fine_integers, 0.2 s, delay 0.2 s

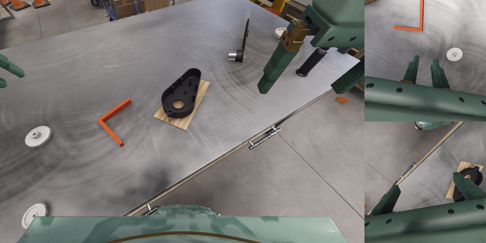R 367 -188 1034, 0 0 -100, 0 100 0, 110. L 422 340 1002, 17 -8 -98, -59 79 -17, 26. Base. Head 0 60. Camera 208 0 1194, 50 0 -87, 0 -100 0
36678,-18805,103397,3,-31379,-9,11000,42174,33992,100229,-9637,28396,-1971,2618,0,0,0,-4,10462

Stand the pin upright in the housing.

36676,-18809,103397,3,-31391,8,11000,39350,39242,97966,-13498,26250,-3060,2618,0,0,0,-31,10436
